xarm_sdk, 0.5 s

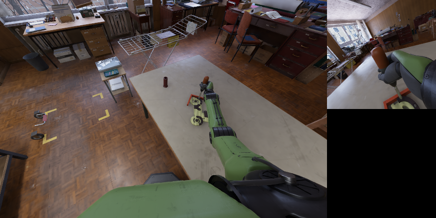R 758 -358 923, 80 35 -50, 46 -88 11, 1, tips 15 46 122, 24 63 123, 6 62 123, -11 45 58. Base. Head -5 54. Camera 124 -7 1506, 59 -5 -81, -9 -100 0
arm.set_servo_cartesian([758.1, -357.9, 922.9, 167.4, -59.5, 38.1])
arm.set_gripper_position(13)
arm.move_thumb(15.2, 46.1, 121.9)
arm.move_index(23.7, 63.0, 123.0)
arm.move_middle(6.1, 62.0, 123.1)
arm.move_ring(-10.7, 45.0, 57.7)
base.move(0.0, 0.0, 0.0)
head.move(-4.9, 53.9)

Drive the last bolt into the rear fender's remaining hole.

arm.set_servo_cartesian([757.3, -358.4, 909.4, 167.9, -59.2, 37.8])
arm.set_gripper_position(0)
arm.move_thumb(12.9, 63.2, 113.8)
arm.move_index(23.4, 59.3, 122.2)
arm.move_middle(5.8, 53.4, 118.5)
arm.move_ring(-10.4, 43.4, 57.7)
